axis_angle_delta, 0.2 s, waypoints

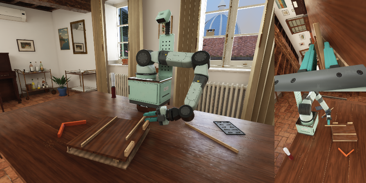R 246 124 53, 23 -94 -24, -6 23 -97, 22. Camera 928 534 406, -80 -55 -24, -57 82 -1

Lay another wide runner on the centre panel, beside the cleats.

position: 0.1 1.3 0.5; rotation: 0.97 0.23 0.02 3.1
